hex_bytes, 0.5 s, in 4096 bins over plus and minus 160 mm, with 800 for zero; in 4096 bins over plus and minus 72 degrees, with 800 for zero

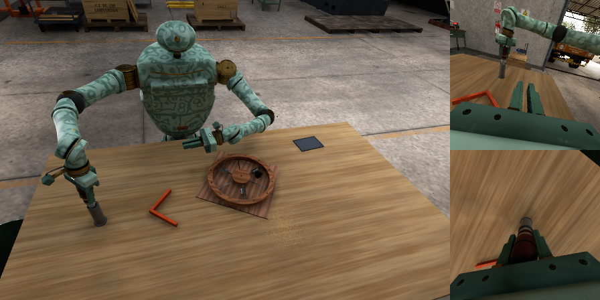R -434 715 523, -5 99 -10, -86 0 51, 35. L -122 670 771, -95 9 -31, -31 0 95, 10. Base. Camera 1631, 4 66 75, 100 -6 0

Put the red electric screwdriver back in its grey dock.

7F77FE83B800800800C69800800800800800800E87800800800
